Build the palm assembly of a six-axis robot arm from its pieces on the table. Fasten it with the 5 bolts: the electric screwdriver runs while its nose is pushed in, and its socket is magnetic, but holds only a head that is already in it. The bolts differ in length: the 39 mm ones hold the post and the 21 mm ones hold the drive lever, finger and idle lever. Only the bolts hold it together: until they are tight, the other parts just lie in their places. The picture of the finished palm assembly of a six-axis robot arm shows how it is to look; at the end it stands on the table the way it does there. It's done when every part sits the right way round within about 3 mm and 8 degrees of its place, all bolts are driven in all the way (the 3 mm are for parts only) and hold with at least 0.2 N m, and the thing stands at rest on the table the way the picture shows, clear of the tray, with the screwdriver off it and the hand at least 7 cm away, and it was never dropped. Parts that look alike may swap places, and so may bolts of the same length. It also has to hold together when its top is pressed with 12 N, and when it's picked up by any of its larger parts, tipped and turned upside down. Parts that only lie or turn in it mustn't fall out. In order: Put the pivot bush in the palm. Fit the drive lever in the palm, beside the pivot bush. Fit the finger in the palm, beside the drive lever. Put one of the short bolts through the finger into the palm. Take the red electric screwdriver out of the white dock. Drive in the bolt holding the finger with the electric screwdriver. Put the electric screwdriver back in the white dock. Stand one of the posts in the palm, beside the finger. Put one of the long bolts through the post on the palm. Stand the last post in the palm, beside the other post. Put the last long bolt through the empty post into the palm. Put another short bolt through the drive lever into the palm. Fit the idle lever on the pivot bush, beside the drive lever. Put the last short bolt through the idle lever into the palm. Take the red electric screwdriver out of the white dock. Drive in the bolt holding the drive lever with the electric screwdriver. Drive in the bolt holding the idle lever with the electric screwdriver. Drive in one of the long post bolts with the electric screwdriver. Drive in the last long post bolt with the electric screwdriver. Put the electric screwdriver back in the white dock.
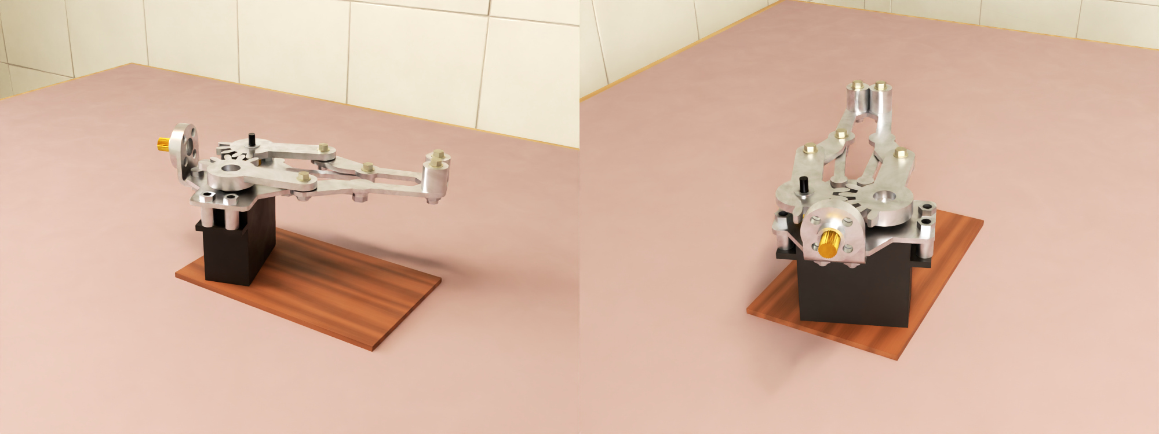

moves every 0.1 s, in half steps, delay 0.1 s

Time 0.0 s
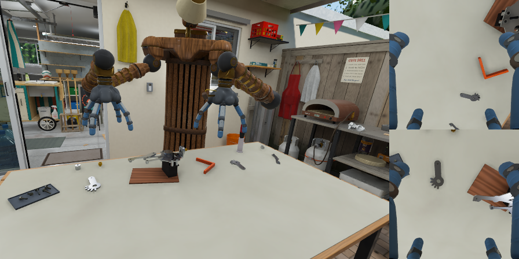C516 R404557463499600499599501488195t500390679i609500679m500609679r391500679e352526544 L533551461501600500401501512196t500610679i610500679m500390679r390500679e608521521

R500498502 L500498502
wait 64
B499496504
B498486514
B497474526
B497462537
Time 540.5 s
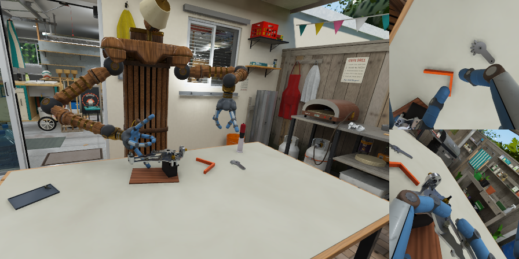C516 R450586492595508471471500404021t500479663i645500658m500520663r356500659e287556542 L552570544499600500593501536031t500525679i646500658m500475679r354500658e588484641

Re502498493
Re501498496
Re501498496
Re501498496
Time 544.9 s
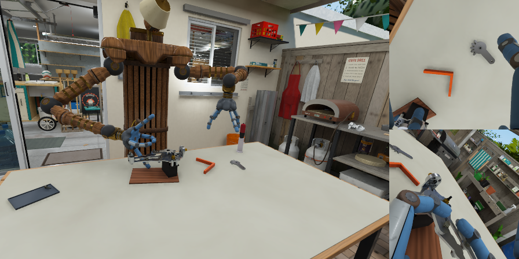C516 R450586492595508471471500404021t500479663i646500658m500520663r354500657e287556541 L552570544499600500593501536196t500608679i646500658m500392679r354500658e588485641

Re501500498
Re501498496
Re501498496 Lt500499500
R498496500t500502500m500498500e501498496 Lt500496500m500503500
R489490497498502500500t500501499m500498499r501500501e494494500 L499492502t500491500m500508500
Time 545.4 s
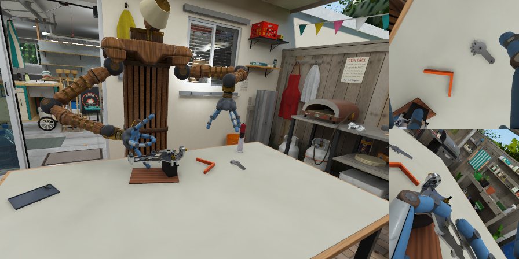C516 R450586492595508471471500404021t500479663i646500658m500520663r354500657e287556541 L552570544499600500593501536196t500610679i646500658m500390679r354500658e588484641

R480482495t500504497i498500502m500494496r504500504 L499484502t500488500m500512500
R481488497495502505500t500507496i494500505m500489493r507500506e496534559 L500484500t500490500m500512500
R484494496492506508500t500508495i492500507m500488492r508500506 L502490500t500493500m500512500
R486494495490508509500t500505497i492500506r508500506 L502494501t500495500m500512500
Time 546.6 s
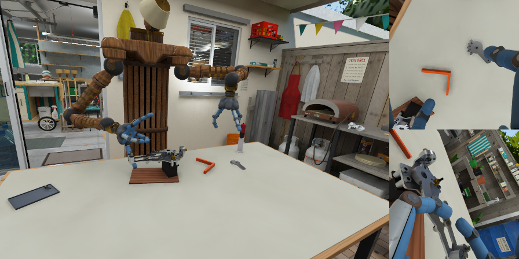C516 R441584487587519455461473412015t500482663i646500657m500517663r354500657e294578578 L555569543499600500593501536128t500580679i646500658m500432679r354500658e588484641

R472498488475514531500e496496499 L516532490t500492500m500512500
R470496487470514536500e497498497 L518538491t500489500m500512500
R467496486468516543500e493492481 L521542493t500488500m500512499
R467498486467514548500e486478454 L524546490t500488500m500512494
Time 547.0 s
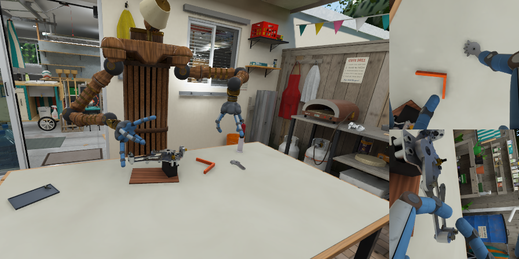C516 R435584484577528442462447424015t500482663i646500657m500517663r354500657e292577578 L559576541498600500593501536102t500568679i646500658m500447679r354500658e588488639

R467498484469512549500e480468431 L524548488t500488500m500512490
R467498484470510551500 L524548490t500487500m500511487
R467498486470506553500e499480440 L522546490t500487496m500511490
R467498486473502554500 L524546490498498499500t500487490m500504494
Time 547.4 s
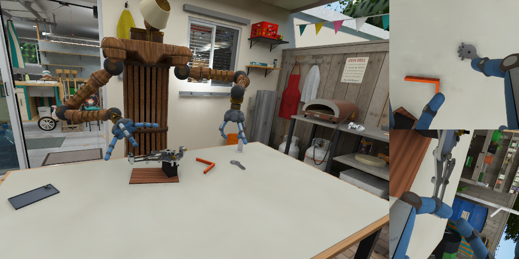C516 R428584479559537428481420444015t500482663i646500657m500517663r354500657e289571566 L565587538498600501593501536070t500552679i646500658m500463669r354500658e588495637

R467498486475500556500 L524546490t500489488m500503497
R467500484477498557500 L524548490t500488488m500503499
R467500484480494559500 L524548490t500492496m500503499e498524482
R467500484482492560500 L524546488t500500503i496500503m500505498r502500502
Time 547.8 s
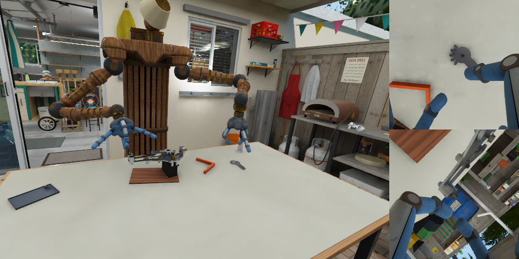C516 R420584476542542420518409461015t500482663i646500657m500517663r354500657e288564552 L571598536498600500593502536047t500535666i646500658m500469663r354500658e588502635

R467500484486488559500 L522546488t500501503i492500506m500508496r507500506
R467500484488486559500 L520546491t500499499i492500506m500508496r510500508
R465500484490482558500 L519540493t500497496i492500506r509500507
R465500482494480557500e498404418 L513538495t500497495i492500506m500502499r508500506
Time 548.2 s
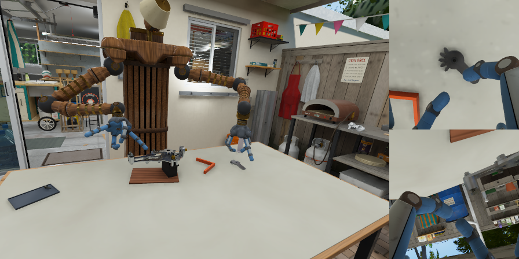C516 R413584471529548417559423476015t500482663i646500657m500517663r354500657e287551534 L577609533498600500593502536037t500533667i639500663m500476659r360500663e587508632

R464498480498478556500 L509532496t500498497i508500494m500492504r491500492
R462498481499474554500 L506526499t500499499
R463498483501472553500 L500520500i511500492
R462498481505470552500 L499514502
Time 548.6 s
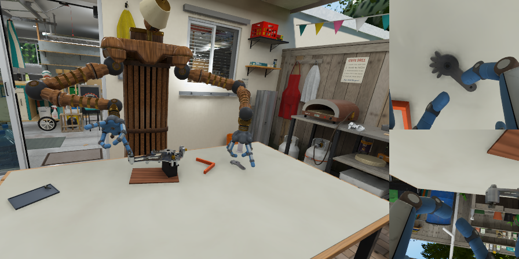C516 R405584467522555420589454493015t500482663i646500657m500517663r354500657e286528519 L580617532498600500593502537038t500530663i642500661m500473661r358500661e586512630

R462498479508468549500e510356450 L499506502
R460496479510466549500e510358465
R458496480514462546500e501386487
R457498478515462544500e501392496
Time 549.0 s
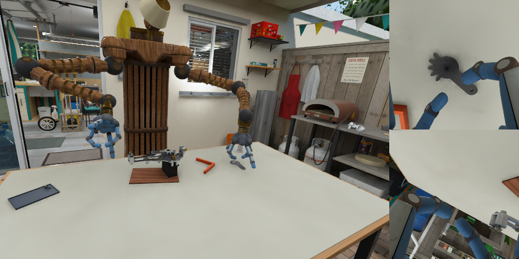C516 R396584462517566427598492516015t500482663i646500657m500517663r354500657e287498509 L579619532499600500593501537040t500530663i645500659m500470662r354500657e586513630

R455498476519460541500e499408504 Le502500493
R455492476520458538500e493424514
R450496475521458536500e504418509
R450500473525458533500
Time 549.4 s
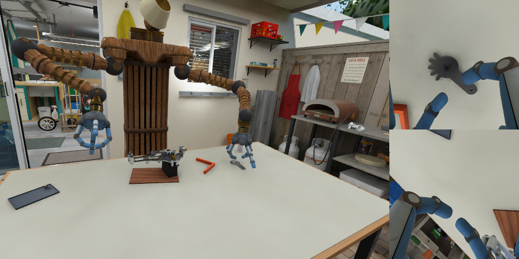C516 R387584457514579441587519546015t500482663i646500657m500517663r354500657e286478511 L580619532499600499593501537040t500530663i645500659m500470662r354500657e586512630

R452496473526458529500
R449496472525460525500
R450496473524464521500
R454494474520470515500e551436491
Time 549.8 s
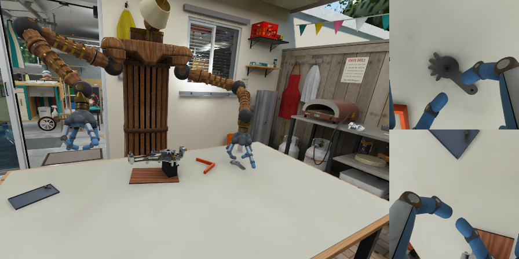C516 R376585452511591460562525575015t500482663i646500657m500517663r354500657e295453510 L579619532499600500593501537040t500530663i645500659m500470662r354500657e586513630

R456494474518474514500e521480495
R452498475520474514500e491522496
R445504471521474511500e465556499
R440510468521472509500e454582499
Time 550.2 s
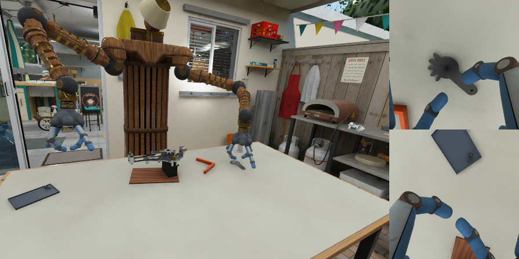C516 R366584446507597476541519589015t500482663i646500657m500517663r354500657e300447510 L580619532499600500593501537040t500530663i645500659m500470662r354500657e586513630

R434522467521472509500e463588493
R432542466518476508500
R440564468516480506500
R457584478512486505500e513578470
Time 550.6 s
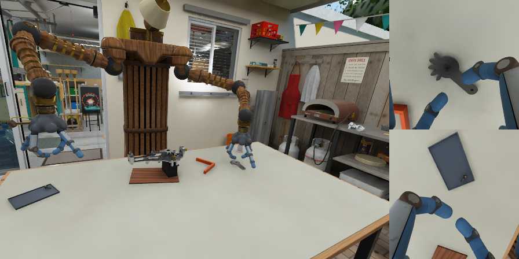C516 R352590438504600493521506597015t500482663i646500657m500517663r354500657e291464509 L579619532499600499593501537040t500530663i645500659m500470662r354500657e586513630

R476590487505490505500
R489586499e516564475
R497570503499498502500
R499552502
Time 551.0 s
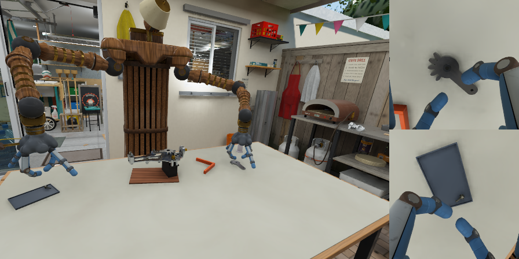C516 R345607435502600500513500599015t500482663i646500657m500517663r354500657e293480504 L579619532499600500593501537040t500530663i645500659m500470662r354500657e586513630

R500532502498500500500e512524489
R500512502
R500500502
hold
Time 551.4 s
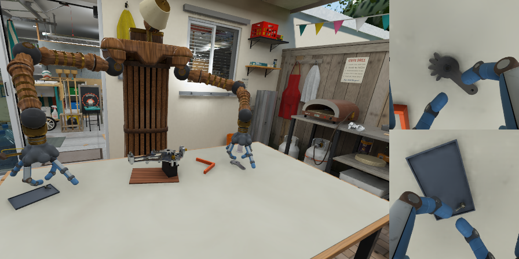C516 R345617435501600500513500599015t500482663i646500657m500517663r354500657e294485503 L579619532499600500593501537040t500530663i645500659m500470662r354500657e586513630

hold
hold
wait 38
L500502500
L501516498
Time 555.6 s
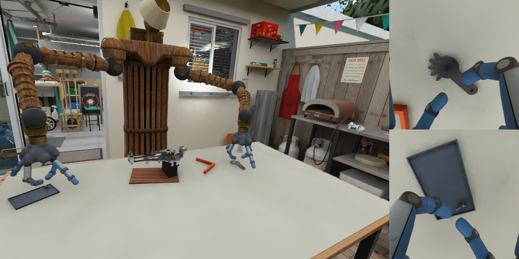C516 R345617435501600499513501599015t500482663i646500657m500517663r354500657e294485503 L579619532499600500593501537040t500530663i645500659m500470662r354500657e586513630

L503528495500502500500
L505530497
L503526497
L502522500500500500500
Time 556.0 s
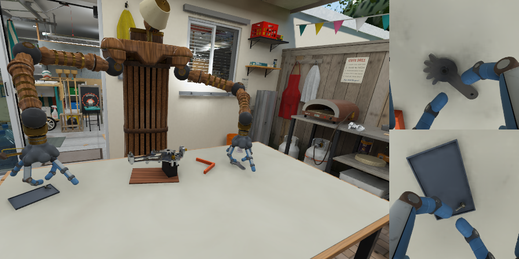C516 R345617435501600499513501599015t500482663i646500657m500517663r354500657e294485503 L580623531499600500593501536040t500530663i645500659m500470662r354500657e585517628

L500518500
L498514500e497504486
L499512502
L500508502
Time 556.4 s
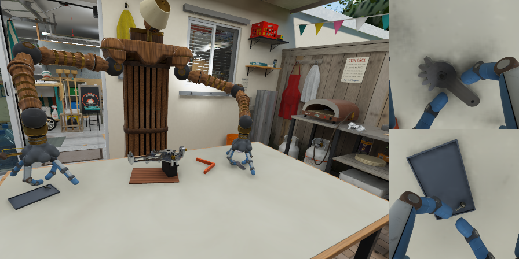C516 R345617435501600499513501599015t500482663i646500657m500517663r354500657e294485503 L580629530498600500593501536040t500530663i645500659m500470662r354500657e585519627

L499506502
hold
hold
Lt500496500m500503500
Lt500495500m500504500
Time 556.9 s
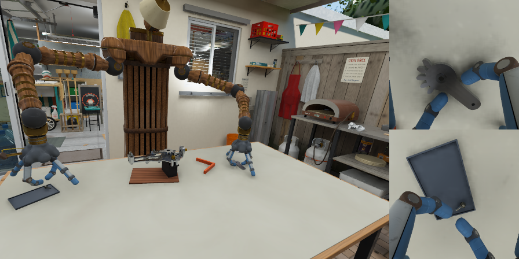C516 R345617435501600499513501599015t500482663i646500657m500517663r354500657e295485502 L580630530499600500593501536040t500529663i645500659m500470662r354500657e584519627

Lt500495500m500504500
Lt500496500m500504500
Lt500496501m500504501
Lt500496501m500504501
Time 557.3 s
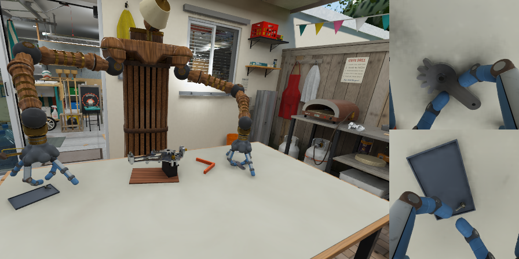C516 R345617435501600499513501599015t500482663i646500657m500517663r354500657e295485502 L580630530499600500593501536030t500524662i645500659m500474662r354500657e584519627

Lt500501500m500505500
Lm500502500
Lt500495497i500500499m500507496r502500502
Lt500487493i497500503m500514490r505500504
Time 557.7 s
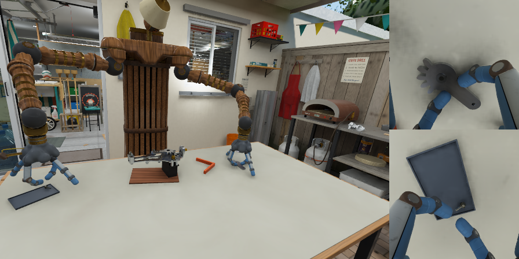C516 R345617435501600499513501599015t500482663i646500657m500517663r354500657e295485502 L580630530499600500593501536025t500523663i645500659m500478663r354500657e584519627

Lt500483488i494500505m500522482r508500506
Li492500506r508500506
L498496500t500484488i492500506m500523482r508500506
L500492500t500484489i492500506r508500506
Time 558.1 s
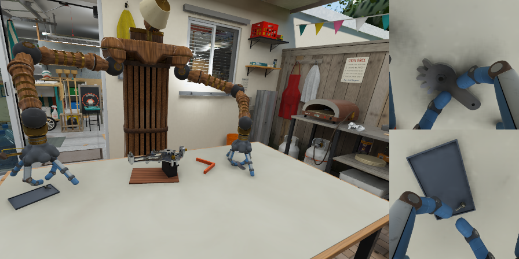C516 R345617435501600499513501599015t500482663i646500657m500517663r354500657e295485502 L580630530499600500593501536022t500520662i639500664m500479662r361500662e584519627

L500488500i492500506r508500505
L499482502i492500505r508500505
L499478502i495500503r508500505
L500478502t500485488i497500502r507500504
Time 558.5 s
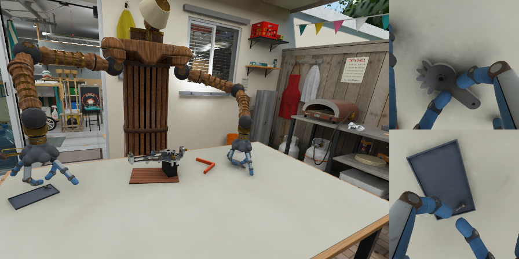C516 R345617435501600499513501599015t500482663i646500657m500517663r354500657e295485502 L580628530499600500593501536021t500519663i630500670m499479662r370500668e585518627

L500484502i495500503r507500504
L500488502i496500502r507500504
L500492500i498500501
Li498500501r506500503
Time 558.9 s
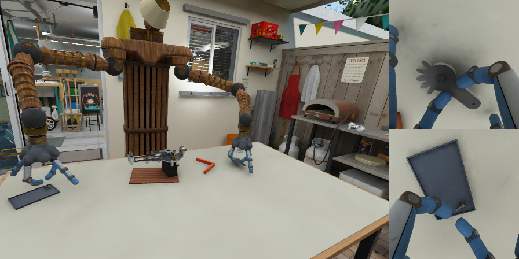C516 R345617435501600499513501599015t500482663i646500657m500517663r354500657e295485502 L580624530499600500593501536021t500519663i624500674m499479662r378500673e585516628

Li497500501
L499498502
Li497500501r502500501
Li496500502
Li495500502
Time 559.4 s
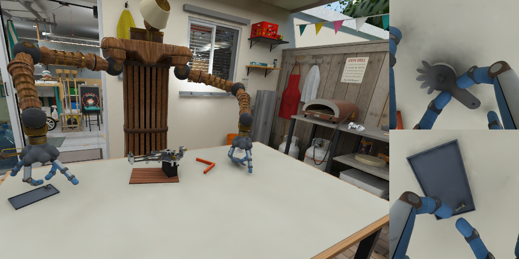C516 R345617435501600499513501599015t500482663i646500657m500517663r354500657e295485502 L580624530499600500593501536021t500519663i620500675m499479662r384500676e585516628

hold
Lm501523482
hold
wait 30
L499490502
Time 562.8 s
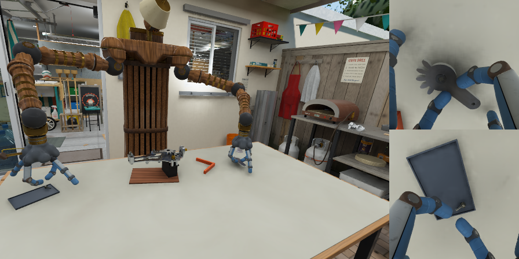C516 R345617435501600499513501599015t500482663i646500657m500517663r354500657e295485502 L580624530499600500593501536021t500519663i615500677m500479662r385500677e585516628

L499472502
L500450502500504500500
L500428502500510500500e508456498
L499412502500514500500
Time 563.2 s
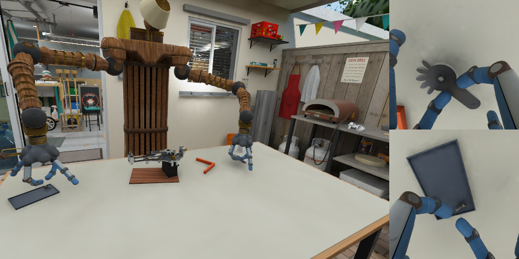C516 R345617435501600499513501599015t500482663i646500657m500517663r354500657e295485502 L580618530499600500594501535021t500519663i615500677m500479662r385500677e586513629

L498402500502516500500
L493398498502520500500e507440494
L484396494502522500500
L468404487502524500500
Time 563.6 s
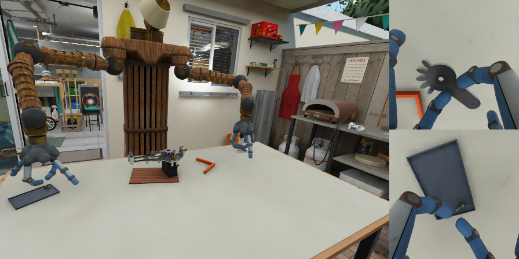C516 R345617435501600499513501599015t500482663i646500657m500517663r354500657e295484502 L580598530500600500597500522021t500519663i615500677m500479662r385500677e588500630

L447420476502524500500e499454463
Re501508498 L428440467502526500500
L417464459502528500500
L410484455502528500500e489496424
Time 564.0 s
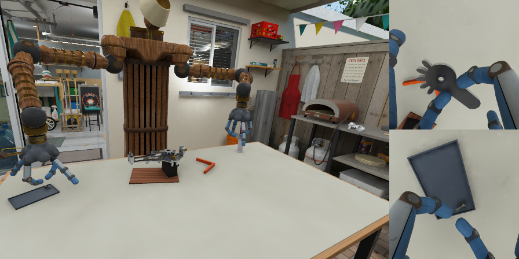C516 R345617435501600499513501599015t500482663i646500657m500517663r354500657e295484502 L569580525501600501600499503021t500519663i615500677m500479662r385500677e588489625

L406490454502528500500t500484487
L407498458502528500500e483500416
L407502458500528500500
L406494456500528500500m500521484e475502416
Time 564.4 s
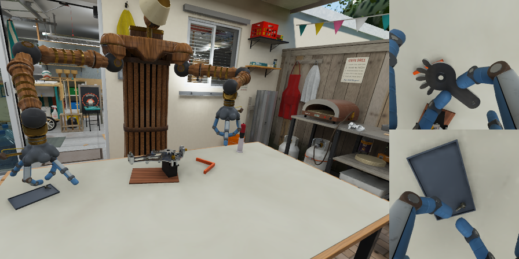C516 R345617435501600499513501599015t500482663i646500657m500517663r354500657e295485502 L549578514502600503598498482020t500519663i615500677m500480661r385500677e585488608

L406494456502530500500m500520486
L407500458502530500500t500483485
L407502458500528500500m500519487e461508413
L408498455500528500500m500518488
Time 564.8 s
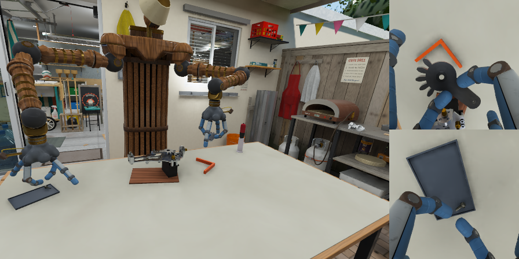C516 R345617435501600499513501599015t500482663i646500657m500517663r354500657e295484502 L528578504503600504592498460019t500520664i615500677m500481660r385500677e579489589

L408498455502528500500t500483484
L408496455500526500500e445502413
L408500455500526500500
L409498457500526500500t500482484m500518489
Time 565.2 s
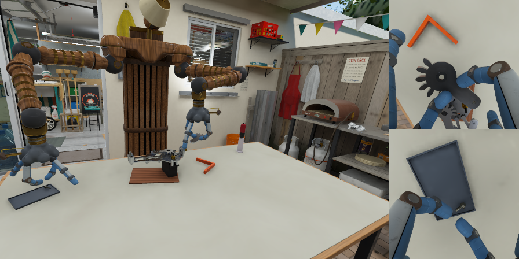C516 R345617435501600499513501599015t500482663i646500657m500517663r354500657e294485503 L508578493505600504581498441019t500520664i615500677m500481660r385500677e569489570

L409498459500524502500e433508424
L412506460502522501500
L414518460500520500500t500482483
L423534466500518500500e433526441
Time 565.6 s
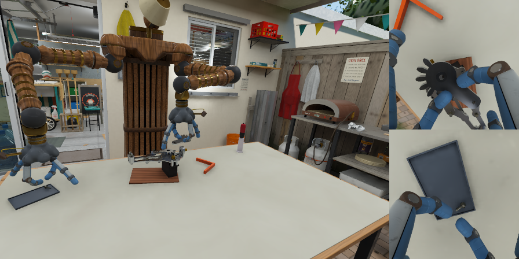C516 R345617435501600499513501599015t500482663i646500657m500517663r354500657e294484502 L490578484505600505570500429019t500520664i615500677m500481660r385500677e555491554

L444548475500516500500m500517489
L467552486498510500500
L487544497498504500500
L501530504498502500500m500517490
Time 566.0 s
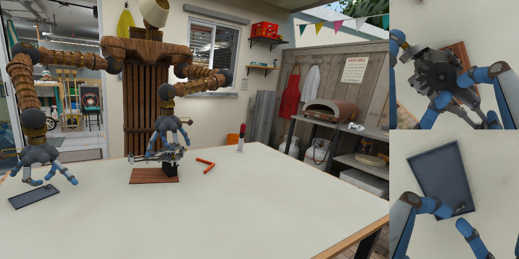C516 R345617435501600499513501599015t500482663i646500657m500517663r354500657e294485503 L474589476507600505560500420019t500520664i615500677m500481660r385500677e543497544

L503512503t500482482
hold
hold
hold
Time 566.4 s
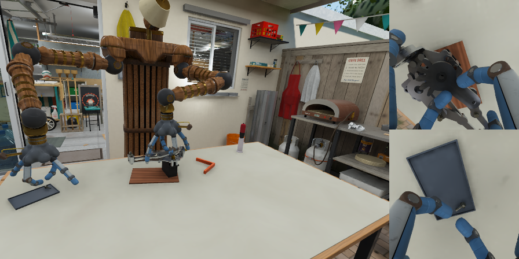C516 R345617435501600499513501599015t500482663i646500657m500517663r354500657e294485503 L474593476507600505559500419019t500520664i615500677m500481661r385500677e543500544

hold
hold
hold
L501498504m499517490
hold
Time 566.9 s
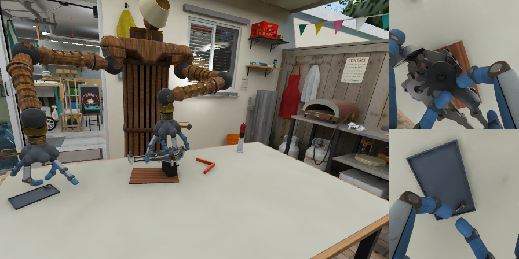C516 R345617435501600499513501599015t500482663i646500657m500517663r354500657e294485503 L474593476507600505559500419019t500520664i615500677m500481661r385500677e543500544

hold
Lt500482482
hold
Lm500519488
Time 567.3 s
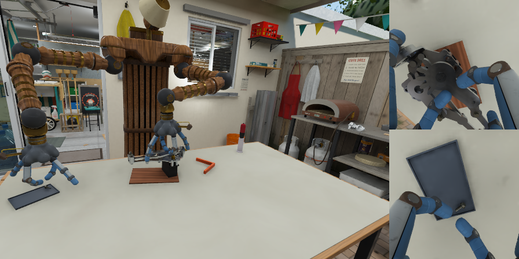C516 R345617435501600499513501599015t500482663i646500657m500517663r354500657e294485503 L474593476507600505559500419020t500519663i615500677m500480663r385500677e543500544

Lm500520486
Lt500483484
hold
Lt500484485
Lm499521484
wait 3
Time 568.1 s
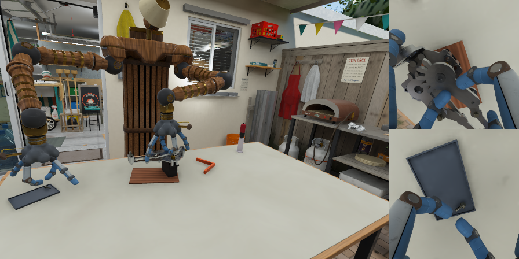C516 R345617435501600499513501599015t500482663i646500657m500517663r354500657e294485503 L474593476507600505559500419021t500518662i615500677m500478664r385500677e543500544

hold
Lt500484486
hold
Lm499522484
hold
hold
Lm499522483
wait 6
Lt500484487
hold
hold
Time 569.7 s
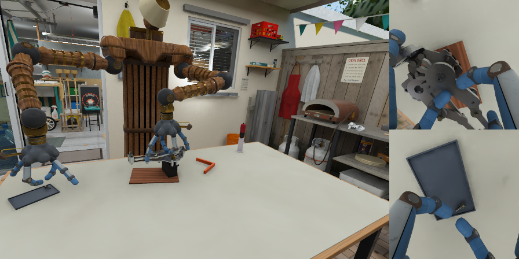C516 R345617435501600499513501599015t500482663i646500657m500517663r354500657e294485503 L474593476507600505559500419020t500518662i615500677m500479664r385500677e543500544

L499500502495502495500
L497506505484506487500m499522482
L497508505479508483500
L497506505482506484500
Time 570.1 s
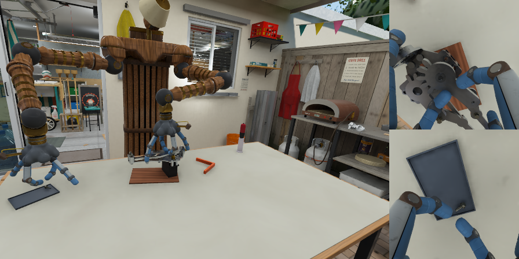C516 R345617435501600499513501599015t500482663i646500657m500517663r354500657e294485503 L474594476511599499557493418020t500519662i615500677m500479664r385500677e542499544

L497506505487504489500
L499506504490504492500t500484485m499521484
L501504504
hold
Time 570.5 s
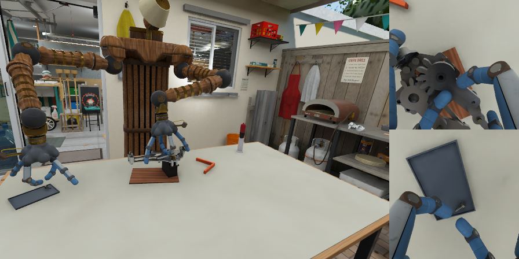C516 R345617435501600499513501599015t500482663i646500657m500517663r354500657e294485503 L473595476520597488552479418020t500519663i615500677m500480662r385500677e541497543

L501502504
L500502502m499521485
L500502502
L502502501
